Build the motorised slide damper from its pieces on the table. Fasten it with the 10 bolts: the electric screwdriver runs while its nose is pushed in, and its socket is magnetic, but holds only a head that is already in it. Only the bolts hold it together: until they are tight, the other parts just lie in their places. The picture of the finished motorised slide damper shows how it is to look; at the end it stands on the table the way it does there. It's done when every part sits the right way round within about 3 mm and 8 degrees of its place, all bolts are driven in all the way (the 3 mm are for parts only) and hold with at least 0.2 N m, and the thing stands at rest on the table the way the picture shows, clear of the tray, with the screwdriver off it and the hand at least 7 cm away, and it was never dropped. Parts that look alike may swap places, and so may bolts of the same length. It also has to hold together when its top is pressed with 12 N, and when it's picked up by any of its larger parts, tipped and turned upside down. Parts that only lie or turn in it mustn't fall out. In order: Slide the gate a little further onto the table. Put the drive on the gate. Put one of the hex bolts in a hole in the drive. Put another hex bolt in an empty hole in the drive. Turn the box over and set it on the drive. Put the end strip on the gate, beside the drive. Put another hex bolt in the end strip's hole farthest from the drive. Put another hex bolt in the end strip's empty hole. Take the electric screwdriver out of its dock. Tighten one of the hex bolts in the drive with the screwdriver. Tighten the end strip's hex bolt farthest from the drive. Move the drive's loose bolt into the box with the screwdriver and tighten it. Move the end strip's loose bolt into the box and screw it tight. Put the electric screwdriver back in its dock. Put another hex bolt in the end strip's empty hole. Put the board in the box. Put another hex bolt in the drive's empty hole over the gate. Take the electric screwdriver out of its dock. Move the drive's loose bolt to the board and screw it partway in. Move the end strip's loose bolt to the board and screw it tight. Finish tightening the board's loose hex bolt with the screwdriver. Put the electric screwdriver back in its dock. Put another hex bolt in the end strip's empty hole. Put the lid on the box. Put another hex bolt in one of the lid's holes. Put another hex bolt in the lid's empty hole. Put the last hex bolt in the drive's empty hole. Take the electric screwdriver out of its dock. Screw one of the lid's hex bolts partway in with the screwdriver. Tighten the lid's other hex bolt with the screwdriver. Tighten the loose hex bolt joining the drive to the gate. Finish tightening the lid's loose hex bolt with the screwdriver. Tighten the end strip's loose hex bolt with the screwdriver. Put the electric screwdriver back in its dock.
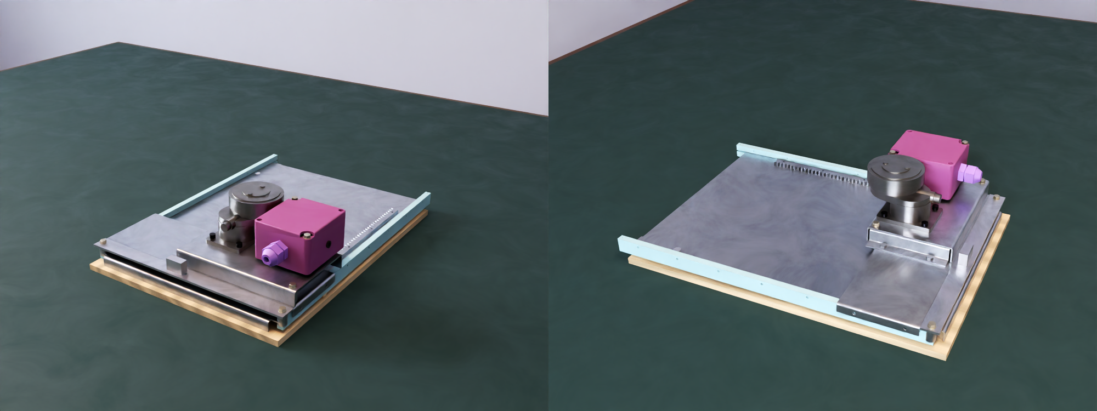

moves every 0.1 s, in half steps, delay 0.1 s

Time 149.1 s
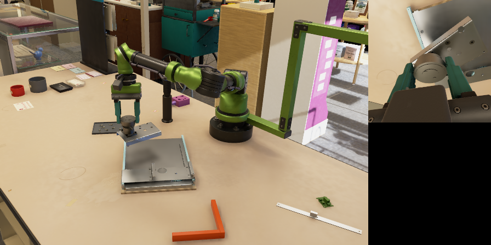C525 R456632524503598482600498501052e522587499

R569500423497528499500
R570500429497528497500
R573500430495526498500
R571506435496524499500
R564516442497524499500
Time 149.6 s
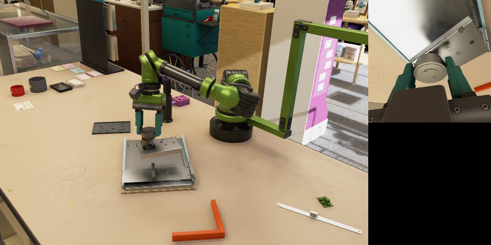C525 R476632504498598479597497475052e548598492

R552526454497518497500
R526532476e524552502
R505532496499502498500
R499522503
R498512501
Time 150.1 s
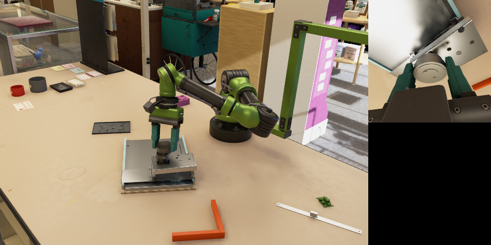C525 R487639494496597477593495463052e560613492

hold
R501500502
hold
hold
R500500500
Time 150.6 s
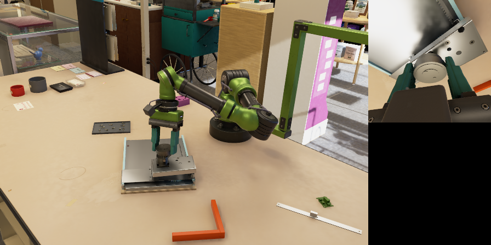C525 R487641494495597477593496463052e560615493

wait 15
R498504501
R496508501
R496510501
hold
hold
hold
hold
hold
hold
hold
hold
hold
R498510501501502497500
R498512501503504497500
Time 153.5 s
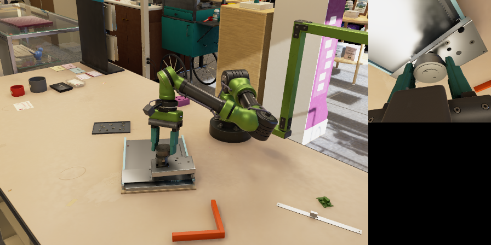C525 R486641494495597477593496463052e559615493

R501514502
hold
hold
hold
hold
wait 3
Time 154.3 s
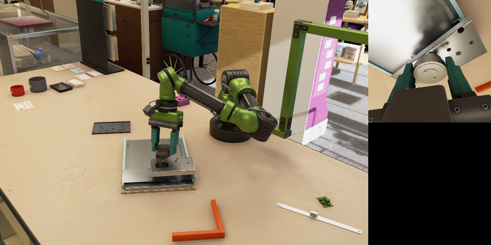C525 R486641494494597478592496462052e559616493

hold
hold
hold
R498512501501500497500
R498514501502498499500
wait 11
R501512502501502496500
hold
